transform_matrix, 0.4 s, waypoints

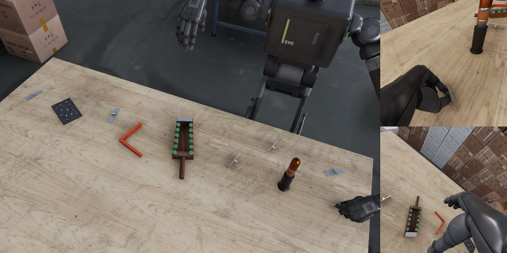R 355 -339 472, 0 0 -100, 100 0 0, 96, tips 15 -12 123, 21 106 124, 4 106 125, -13 107 122, -28 104 102. L 512 335 18, -29 -36 -89, -79 62 0, 0, tips 15 -37 124, 16 -56 126, 6 -44 71, -9 -40 63, -21 -39 57. Base. Camera 1196 2 1083, -59 -25 -77, -40 92 1
right matrix: 0.000 1.000 -0.002 0.355 1.000 0.000 0.002 -0.339 0.002 -0.002 -1.000 0.472; gripper: 0.096; thumb: 0.015 -0.012 0.123; index: 0.021 0.106 0.124; middle: 0.004 0.106 0.125; ring: -0.013 0.107 0.122; little: -0.028 0.104 0.102
left matrix: -0.548 -0.786 -0.287 0.512 -0.697 0.618 -0.363 0.335 0.462 0.001 -0.887 0.018; gripper: 0.000; thumb: 0.015 -0.037 0.124; index: 0.016 -0.056 0.126; middle: 0.006 -0.044 0.071; ring: -0.009 -0.040 0.063; little: -0.021 -0.039 0.057
base: 0.000 0.000 0.000

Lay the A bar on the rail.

right matrix: 0.000 1.000 -0.002 0.355 1.000 0.000 0.000 -0.338 0.000 -0.002 -1.000 0.473
left matrix: -0.605 -0.785 -0.131 0.511 -0.767 0.619 -0.167 0.333 0.212 0.000 -0.977 0.025; thumb: 0.016 -0.045 0.123; index: 0.017 -0.048 0.124; middle: 0.006 -0.044 0.067; ring: -0.010 -0.041 0.060; little: -0.021 -0.040 0.054
base: 0.000 -0.001 0.000
